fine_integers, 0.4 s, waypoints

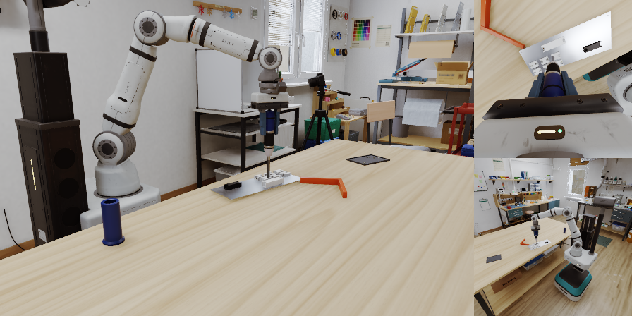R 345 -432 934, 0 0 -100, -88 47 0, 33. Base. Camera -614 -1079 1147, 75 61 -25, 63 -78 0
34506,-43150,93418,-16102,26968,-76,3297,0,0,0

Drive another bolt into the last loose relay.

34510,-43154,93001,-16104,26964,-31,30,-26,-1,1
